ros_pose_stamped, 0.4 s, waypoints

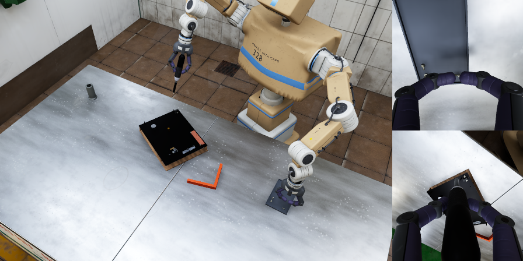R 428 -268 267, 28 0 -96, -73 65 -21, 22, tips 0 -19 145, 0 20 146. L 452 473 35, 0 0 -100, -27 96 0, 4, tips 0 11 130, 0 -10 131. Base. Camera 1184 755 1270, -43 -50 -75, -76 65 0
right_pose: {position: {x: 0.4282, y: -0.2679, z: 0.2667}, orientation: {x: -0.414, y: 0.899, z: -0.059, w: 0.131}}
right_gripper: {position: 0.0221}
right_thumb: {thumb_x: 0.0000, thumb_y: -0.0192, thumb_z: 0.1455}
right_index: {index_x: 0.0000, index_y: 0.0195, index_z: 0.1463}
left_pose: {position: {x: 0.4520, y: 0.4729, z: 0.0350}, orientation: {x: -0.136, y: 0.991, z: 0.000, w: 0.002}}
left_gripper: {position: 0.0045}
left_thumb: {thumb_x: 0.0000, thumb_y: 0.0107, thumb_z: 0.1301}
left_index: {index_x: 0.0000, index_y: -0.0103, index_z: 0.1305}
base: {forward: 0.0000, left: 0.0000, turn_left: 0.000}

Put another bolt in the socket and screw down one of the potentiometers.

right_pose: {position: {x: 0.4275, y: -0.2675, z: 0.2673}, orientation: {x: -0.414, y: 0.899, z: -0.059, w: 0.127}}
right_gripper: {position: 0.0081}
right_thumb: {thumb_x: 0.0000, thumb_y: 0.0088, thumb_z: 0.1324}
right_index: {index_x: 0.0000, index_y: -0.0224, index_z: 0.1213}
left_pose: {position: {x: 0.4583, y: 0.4729, z: 0.0360}, orientation: {x: 0.207, y: 0.978, z: 0.000, w: -0.002}}
left_gripper: {position: 0.0062}
left_thumb: {thumb_x: 0.0000, thumb_y: 0.0117, thumb_z: 0.1301}
left_index: {index_x: 0.0000, index_y: -0.0103, index_z: 0.1306}
